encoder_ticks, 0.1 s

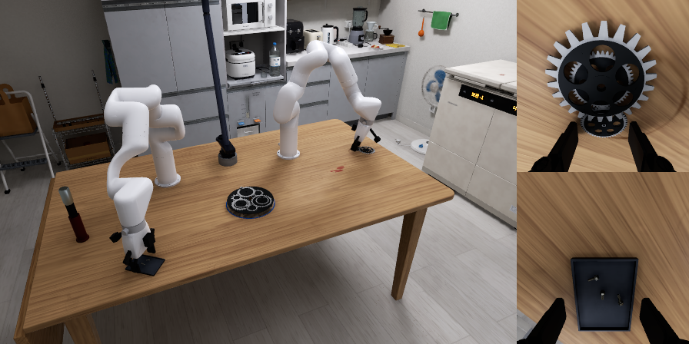R joints -12 33 -6 107 5 40 107, 595 -494 30, 1 0 -100, -79 62 0, 89. L joints -41 17 -31 136 2 41 -35, 154 705 23, -18 -15 -97, 62 -78 0, 66. Camera 1560 -420 902, -80 30 -52, 37 93 -3
1914,2419,1982,3266,2106,2507,3270,89,1586,2243,1690,3595,2076,2517,1645,66

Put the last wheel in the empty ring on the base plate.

1914,2419,1982,3266,2106,2507,3270,89,1586,2258,1695,3590,2082,2517,1651,63
